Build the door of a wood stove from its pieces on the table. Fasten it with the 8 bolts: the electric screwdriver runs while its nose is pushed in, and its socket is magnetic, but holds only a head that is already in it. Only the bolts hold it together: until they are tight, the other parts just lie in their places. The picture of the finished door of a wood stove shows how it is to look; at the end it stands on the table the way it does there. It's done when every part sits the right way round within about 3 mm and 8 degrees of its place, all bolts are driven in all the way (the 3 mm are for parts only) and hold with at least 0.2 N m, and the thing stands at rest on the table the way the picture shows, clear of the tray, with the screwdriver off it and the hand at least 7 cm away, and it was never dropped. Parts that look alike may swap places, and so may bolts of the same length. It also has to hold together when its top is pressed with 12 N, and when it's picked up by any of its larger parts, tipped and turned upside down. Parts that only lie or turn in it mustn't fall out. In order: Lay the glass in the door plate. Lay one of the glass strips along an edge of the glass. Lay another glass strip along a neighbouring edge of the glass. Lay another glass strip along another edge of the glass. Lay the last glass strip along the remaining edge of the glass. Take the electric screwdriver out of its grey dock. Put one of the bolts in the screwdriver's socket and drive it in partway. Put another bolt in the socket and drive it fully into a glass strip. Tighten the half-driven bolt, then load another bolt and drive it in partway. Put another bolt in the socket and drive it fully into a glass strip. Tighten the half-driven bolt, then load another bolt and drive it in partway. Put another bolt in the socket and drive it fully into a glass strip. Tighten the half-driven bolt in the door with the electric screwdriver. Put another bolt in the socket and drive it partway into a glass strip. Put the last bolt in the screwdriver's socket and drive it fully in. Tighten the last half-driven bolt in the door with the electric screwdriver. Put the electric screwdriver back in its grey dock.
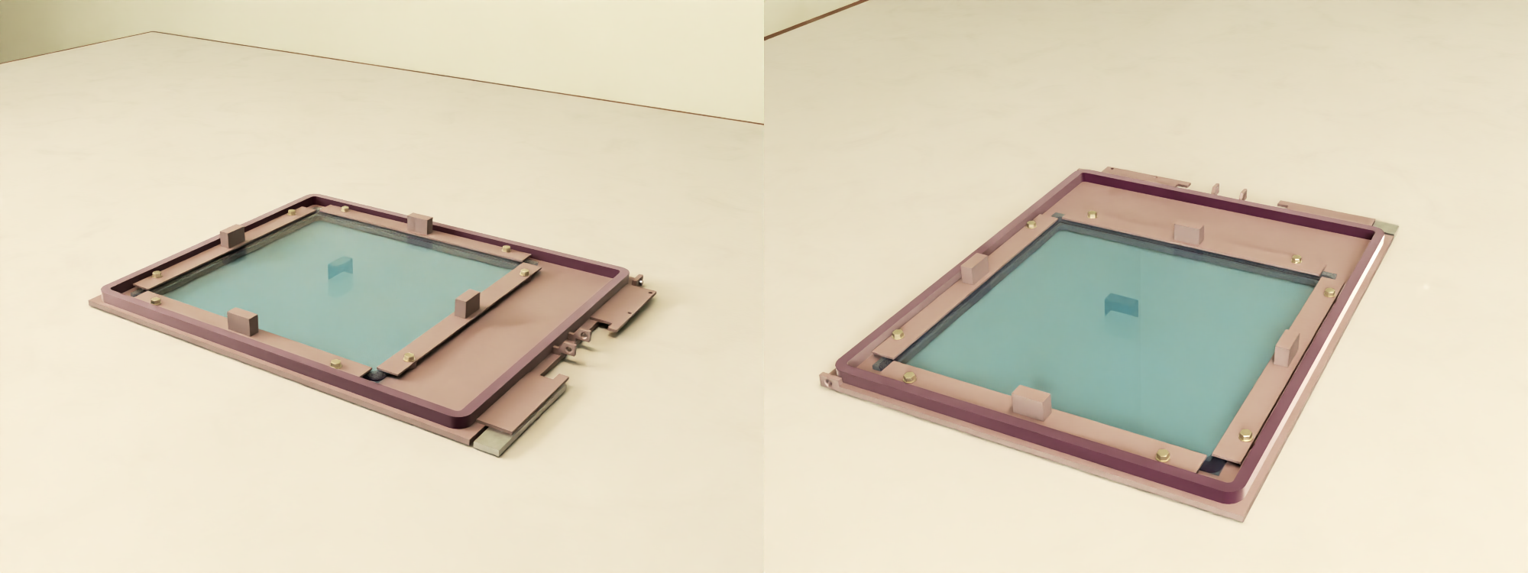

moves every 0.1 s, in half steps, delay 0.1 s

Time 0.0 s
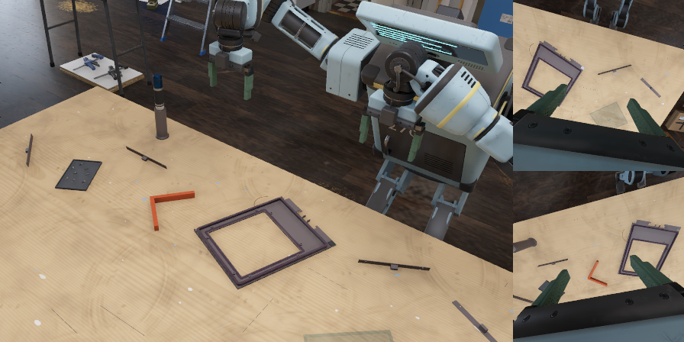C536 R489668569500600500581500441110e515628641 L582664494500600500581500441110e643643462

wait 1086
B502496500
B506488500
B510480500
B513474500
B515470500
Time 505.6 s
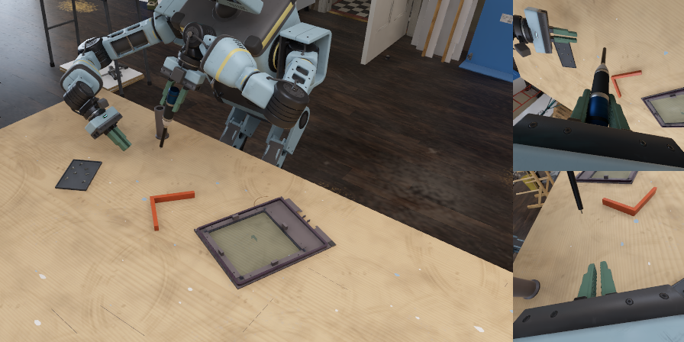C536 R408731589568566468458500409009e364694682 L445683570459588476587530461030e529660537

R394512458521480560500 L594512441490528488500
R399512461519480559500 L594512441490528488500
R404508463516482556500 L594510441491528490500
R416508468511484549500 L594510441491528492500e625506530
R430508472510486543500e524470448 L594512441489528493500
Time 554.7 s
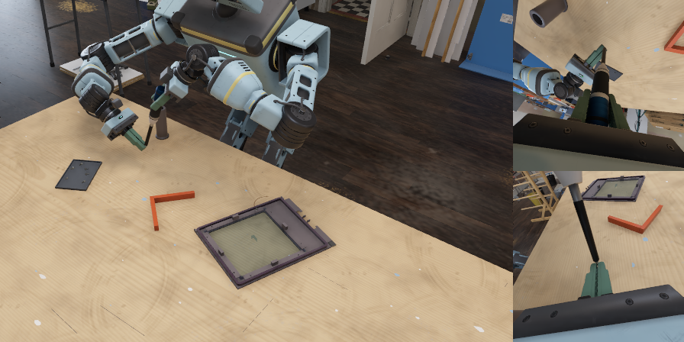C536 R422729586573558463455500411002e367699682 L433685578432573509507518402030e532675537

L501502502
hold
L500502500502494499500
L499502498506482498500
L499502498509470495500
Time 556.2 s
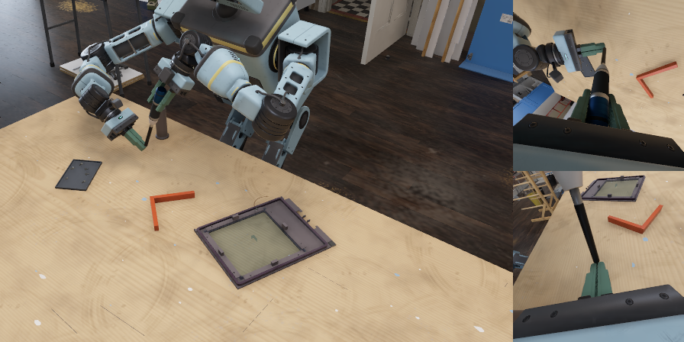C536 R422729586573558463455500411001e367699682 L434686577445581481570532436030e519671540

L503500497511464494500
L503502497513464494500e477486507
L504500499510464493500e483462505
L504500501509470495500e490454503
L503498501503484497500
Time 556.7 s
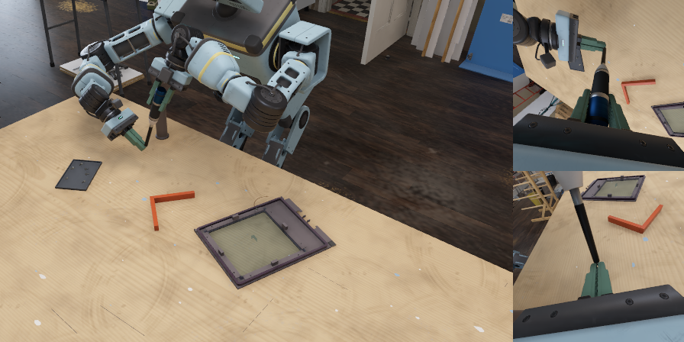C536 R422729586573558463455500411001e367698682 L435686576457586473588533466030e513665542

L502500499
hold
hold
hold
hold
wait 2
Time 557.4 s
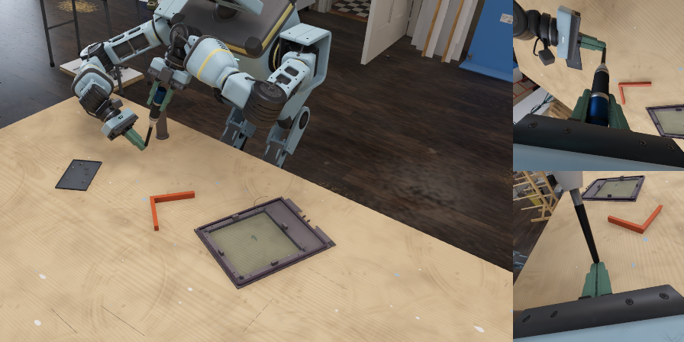C536 R422729586573558463455500411001e366699682 L435687576459587473589533470030e512662542

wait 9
R500500500500500500514
R500500500500500500509
hold
hold
hold
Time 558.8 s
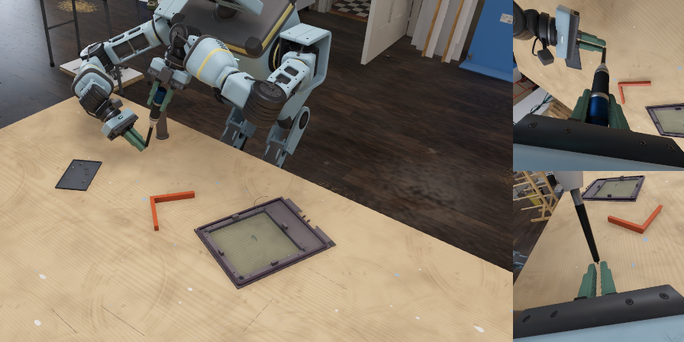C536 R422729586573558463455500411009e366699682 L435687576459587472590532470030e512662542

L501498502503500501500
hold
L500498500
hold
hold
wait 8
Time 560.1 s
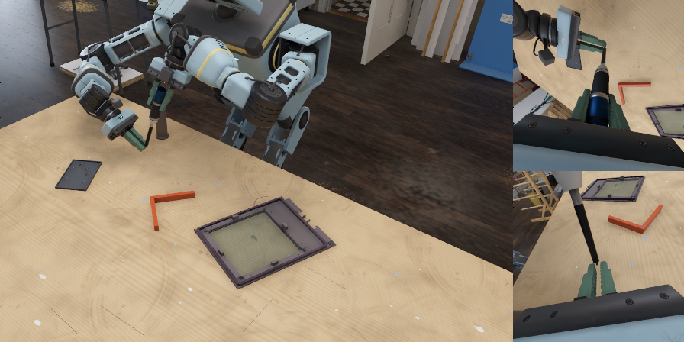C536 R422729586573558463455500411009e366699682 L435687576459587473590533471030e512662542

hold
hold
hold
hold
hold
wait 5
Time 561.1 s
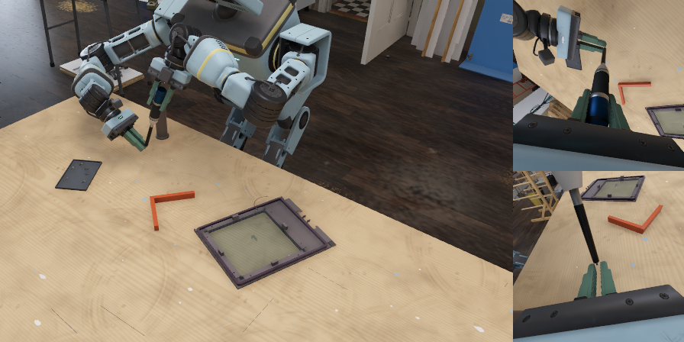C536 R422729586573558463455500411009e366699682 L435687576459587473590533471030e512662542

hold
hold
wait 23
R495502504 L504494499
R477504514 L510478493500502500500
R457506518501496504500 L519466481497508499500
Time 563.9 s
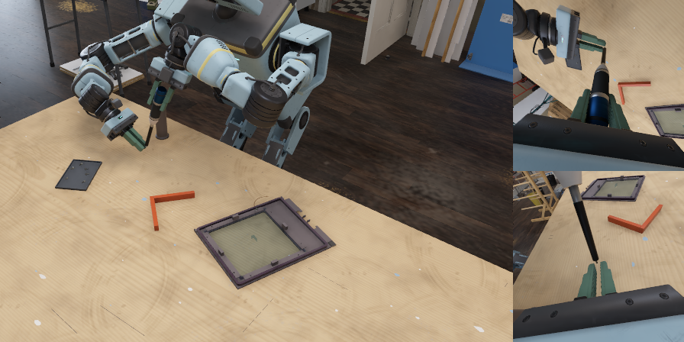C536 R421730587573558463455500411009e366699682 L435686576459587473590533470030e513662542

R441508512506486511500 L531476459496520495500
R432510496509476522500 L543494436495532491500
R431512474511462536500 L550508419493542490500
R432512457513450546500 L552514414491546490500
R431510447510444551500 L554514413491548490500
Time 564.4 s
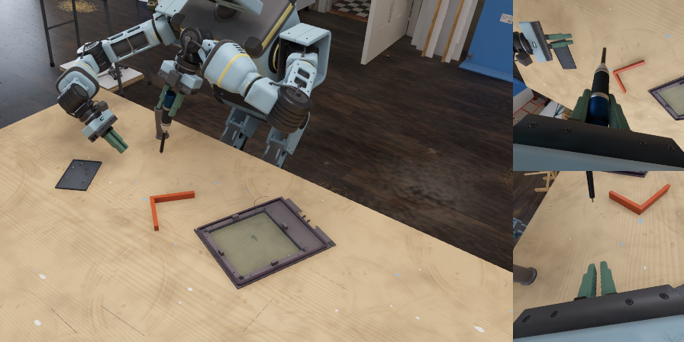C536 R404732585565574483476499403009e366695675 L445683561459589480580525446030e528663537

R429508443505444555500 L554512413489548493500e593514496
R431508442499446555500 L554510413487548493500
R434508443494448552500 L554510413487548493500
R437506447492454547500e538458435 L554512413487548493500
R444506450489460539500 L552512414486546496500
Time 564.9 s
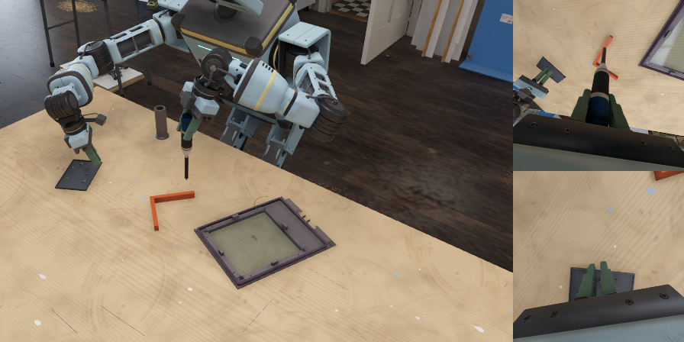C536 R386735570527596506525499403009e376682646 L460687538458590490550514414030e552668536

R453508456488464533500 L550512419486544496500
R461514464488470527500 L545510425487540498500
R473524475490480520500 L538512435489536499500e530502507
R485530486493488513500 L530514449490530501500
R494528494 L522522464494520500500
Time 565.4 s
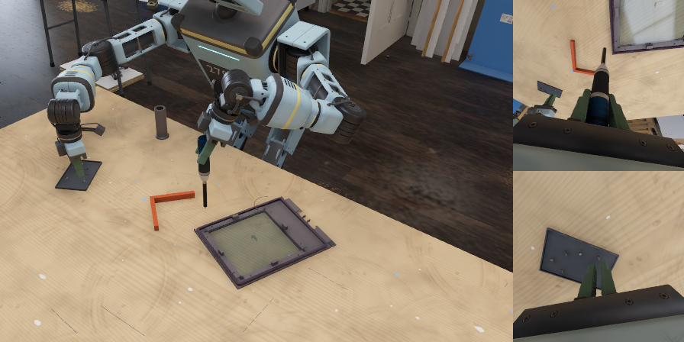C536 R376738561503600501549499413009e382678638 L471690519457590496517504402030e564670539

R499520498 L514528479496512499500
R500510500 L508526491
R500502500 L504518499
L501508502
L498500501500502500500
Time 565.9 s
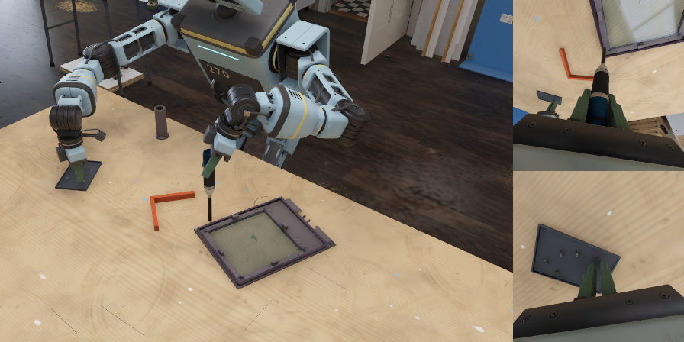C536 R375742561500600500551500414009e383680637 L475697513457590497507500400030e567673540

hold
hold
hold
hold
hold
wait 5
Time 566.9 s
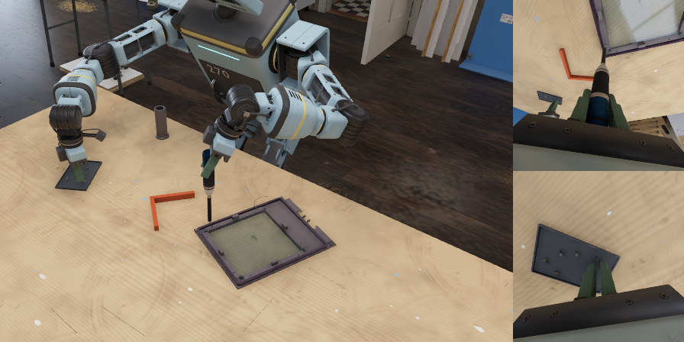C536 R375742561500600500551500414009e383680637 L475697513457590497506500400030e567673540

hold
hold
hold
hold
hold
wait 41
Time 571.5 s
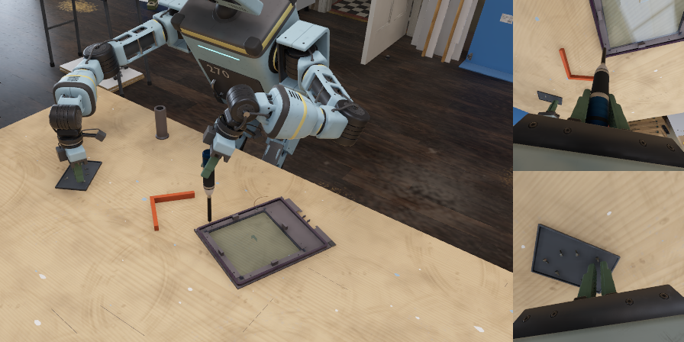C536 R375742561500600500551500414009e383680637 L475697513457590497506500400030e567673540

hold
hold
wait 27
L503500501
L503504501
L503508501
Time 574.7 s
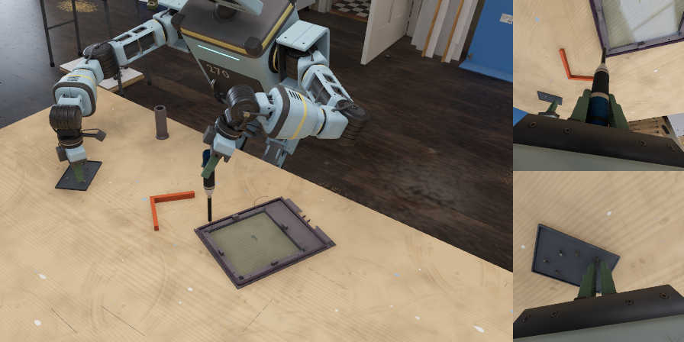C536 R375742561500600500551500414009e383680637 L475697514457590497506500400030e567673540

L504508501
L506506500
L504504499
L502504499
L502504499
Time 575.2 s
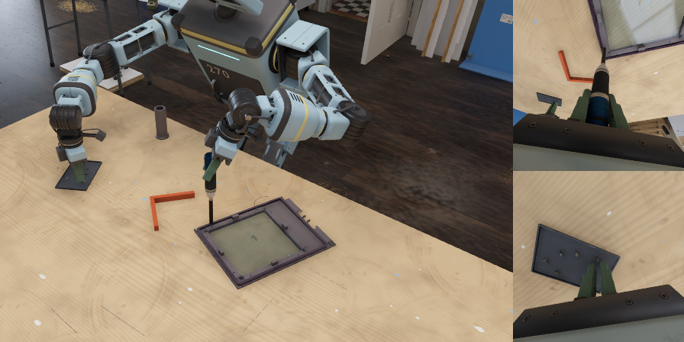C536 R375742561500600500551500414009e383680637 L476699513457590497506500400030e568674540

hold
L502502499
L501502502
L501502502
L500502500
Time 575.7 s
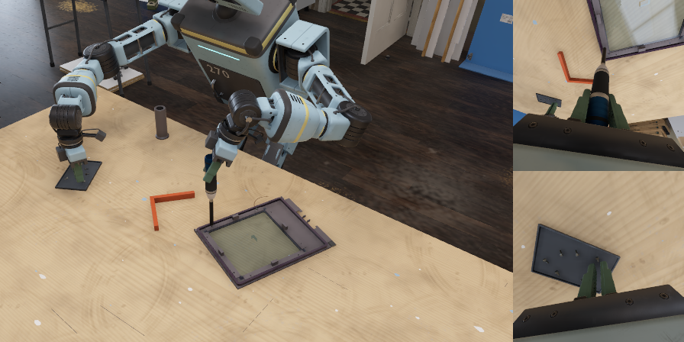C536 R375742561500600500551500414009e383680637 L476700514457590497506500400030e569674540

L500502500
L500502500
L503502501
hold
L500500500
